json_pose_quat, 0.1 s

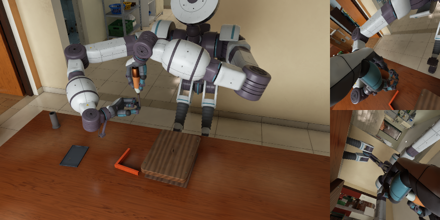R 516 -179 245, -34 94 -4, -94 -34 10, 0, tips 25 50 133, 28 66 135, 9 55 83. L 523 -184 368, 7 2 -100, 55 83 6, 24, tips 22 -34 152, 34 -78 154, 9 -79 154. Base. Camera 1537 259 971, -79 -24 -56, -28 96 -2
{"right": {"position": [0.516, -0.179, 0.245], "rotation": [0.368, -0.569, 0.443, 0.588], "gripper": 0.000, "thumb": [0.025, 0.050, 0.133], "index": [0.028, 0.066, 0.135], "middle": [0.009, 0.055, 0.083]}, "left": {"position": [0.523, -0.184, 0.368], "rotation": [0.030, 0.290, 0.956, 0.020], "gripper": 0.024, "thumb": [0.022, -0.034, 0.152], "index": [0.034, -0.078, 0.154], "middle": [0.009, -0.079, 0.154]}, "base": [0.000, 0.000, 0.000]}

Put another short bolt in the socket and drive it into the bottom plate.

{"right": {"position": [0.516, -0.179, 0.244], "rotation": [0.367, -0.569, 0.443, 0.587], "thumb": [0.024, 0.052, 0.132], "index": [0.029, 0.063, 0.134]}, "left": {"position": [0.523, -0.184, 0.365], "gripper": 0.010, "thumb": [0.023, -0.058, 0.144], "index": [0.032, -0.068, 0.150], "middle": [0.008, -0.068, 0.149]}}
